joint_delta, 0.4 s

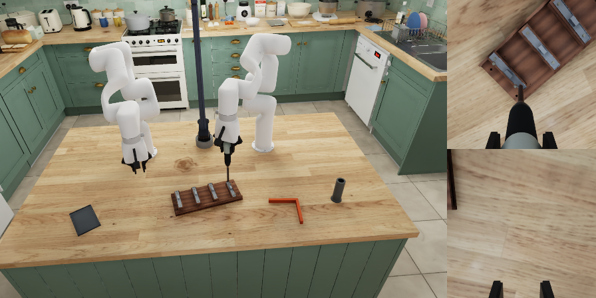R joints 26 -26 -18 152 -10 53 2, 380 -288 166, 1 0 -100, 24 -97 0, 30. L joints 21 -19 13 134 5 62 2, 378 109 242, 3 -3 -100, -48 -88 1, 34. Camera 1444 44 1028, -80 4 -60, 7 100 -3

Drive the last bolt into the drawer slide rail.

L500506501511500484500466
